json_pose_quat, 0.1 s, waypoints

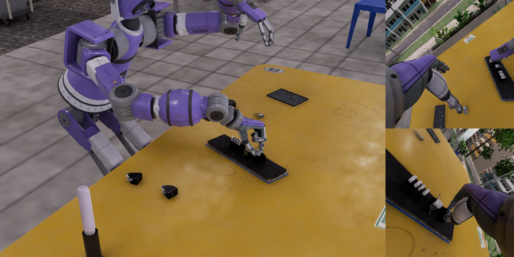R 717 -132 62, 36 -3 -93, 34 94 10, 5, tips 15 34 124, 15 62 125, 7 45 62, -10 43 56. L 572 108 341, 0 0 -100, -100 0 0, 96, tips 15 12 123, 21 -106 124, 4 -106 125, -13 -107 122. Base. Camera 1310 -1400 905, -49 73 -48, 84 54 -3
{"right": {"position": [0.717, -0.132, 0.062], "rotation": [0.184, 0.177, 0.967, 0.018], "gripper": 0.005, "thumb": [0.015, 0.034, 0.124], "index": [0.015, 0.062, 0.125], "middle": [0.007, 0.045, 0.062], "ring": [-0.010, 0.043, 0.056]}, "left": {"position": [0.572, 0.108, 0.341], "rotation": [0.000, -0.707, 0.708, -0.001], "gripper": 0.096, "thumb": [0.015, 0.012, 0.123], "index": [0.021, -0.106, 0.124], "middle": [0.004, -0.106, 0.125], "ring": [-0.013, -0.107, 0.122]}, "base": [0.000, 0.000, 0.000]}

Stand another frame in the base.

{"right": {"position": [0.718, -0.131, 0.062], "rotation": [0.184, 0.178, 0.967, 0.019], "gripper": 0.000, "thumb": [0.016, 0.042, 0.122], "index": [0.017, 0.054, 0.122], "middle": [0.007, 0.045, 0.063], "ring": [-0.010, 0.042, 0.056]}}
